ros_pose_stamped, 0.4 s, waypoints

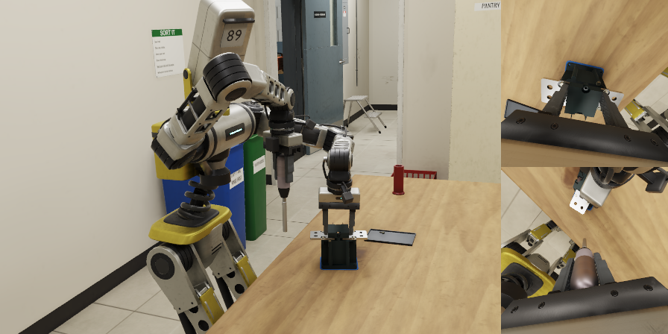R 272 -44 284, 0 0 -100, 87 -49 0, 35. L 395 46 111, -5 7 -100, -95 -30 3, 59. Base. Camera 789 -1313 667, -42 87 -25, 90 42 -6
right_pose: {position: {x: 0.2720, y: -0.0444, z: 0.2839}, orientation: {x: -0.863, y: -0.505, z: 0.002, w: 0.000}}
right_gripper: {position: 0.0348}
left_pose: {position: {x: 0.3946, y: 0.0458, z: 0.1109}, orientation: {x: -0.804, y: 0.593, z: 0.040, w: 0.012}}
left_gripper: {position: 0.0587}
base: {forward: 0.0000, left: 0.0000, turn_left: 0.000}

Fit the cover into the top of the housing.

right_pose: {position: {x: 0.2718, y: -0.0444, z: 0.2848}, orientation: {x: -0.863, y: -0.506, z: 0.000, w: -0.001}}
right_gripper: {position: 0.0217}
left_pose: {position: {x: 0.3940, y: 0.0470, z: 0.1078}, orientation: {x: -0.804, y: 0.593, z: 0.040, w: 0.012}}
left_gripper: {position: 0.0465}
